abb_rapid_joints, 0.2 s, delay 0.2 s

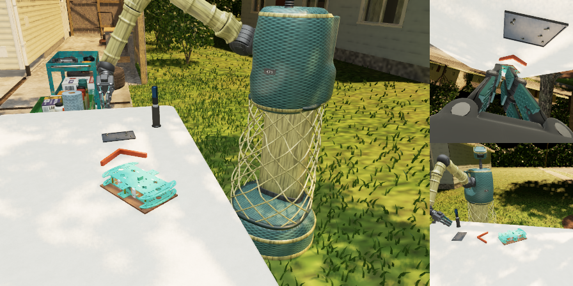R joints 132 32 -34 96 78 -71 -150, 699 -588 162, 60 63 -50, -73 69 0, 11. Torso joints 629. Base. Camera 1633 642 599, -77 -50 -40, -56 83 3
MoveAbsJ [131.6,31.9,-33.8,96.3,77.7,-70.6,-149.7], vmax, fine, tool0;
g_MoveTo 10.9;
Set_torso [629.2];
Set_base [0.0,0.0,0.0];

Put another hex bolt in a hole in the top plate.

MoveAbsJ [130.0,33.1,-32.3,95.8,78.0,-69.8,-150.9], vmax, fine, tool0;
